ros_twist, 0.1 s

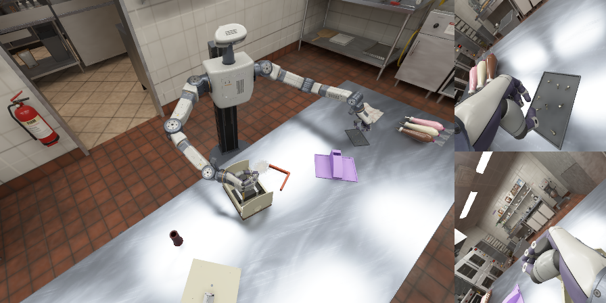R 750 -137 251, 6 100 3, 100 -6 7, 0, tips 17 32 122, 22 44 123, 5 41 122, -10 39 75, -21 37 73. L 550 697 36, 0 -1 -100, -84 -55 0, 4, tips 18 -33 107, 18 -61 108, 6 -43 74, -10 -40 66, -21 -39 59. Base. Camera 1259 -408 1075, -64 18 -75, 34 94 -7

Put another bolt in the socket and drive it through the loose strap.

right_twist: {linear: {x: 0.000, y: 0.000, z: 0.000}, angular: {x: 0.00, y: 0.00, z: 0.00}}
right_gripper: {position: 0.000}
right_thumb: {thumb_x: 0.000, thumb_y: 0.000, thumb_z: 0.000}
right_index: {index_x: 0.000, index_y: 0.000, index_z: 0.000}
right_middle: {middle_x: 0.000, middle_y: 0.000, middle_z: 0.000}
right_ring: {ring_x: 0.000, ring_y: 0.000, ring_z: 0.000}
right_little: {little_x: 0.000, little_y: 0.000, little_z: 0.000}
left_twist: {linear: {x: 0.000, y: -0.001, z: -0.009}, angular: {x: 0.00, y: 0.00, z: 0.00}}
left_gripper: {position: 0.004}
left_thumb: {thumb_x: 0.000, thumb_y: 0.000, thumb_z: 0.000}
left_index: {index_x: 0.000, index_y: 0.000, index_z: 0.000}
left_middle: {middle_x: 0.000, middle_y: 0.000, middle_z: 0.000}
left_ring: {ring_x: 0.000, ring_y: 0.000, ring_z: 0.000}
left_little: {little_x: 0.000, little_y: 0.000, little_z: 0.000}
cmd_vel: {linear: {x: 0.000, y: 0.000}, angular: {z: 0.00}}
